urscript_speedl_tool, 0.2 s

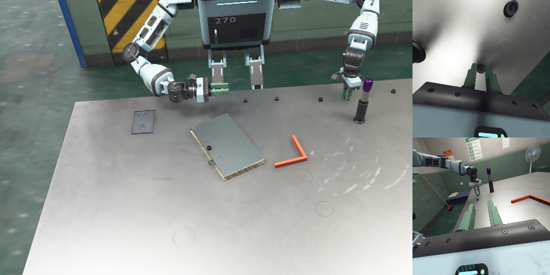R -4 1124 1398, 100 0 2, 2 0 -100, 28. L 531 1268 1474, -1 100 0, -19 0 98, 20. Base. Camera 1287, -5 71 70, 100 8 0

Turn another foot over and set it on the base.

speedl(in_tool([0.000, 0.000, 0.000, 0.00, 0.00, 0.00]), a=5) # right
rq_move(189) # right
speedl(in_tool([0.000, 0.000, 0.000, 0.00, 0.00, 0.00]), a=5) # left
rq_move(215) # left
set_base([0.000, 0.000, 0.00])
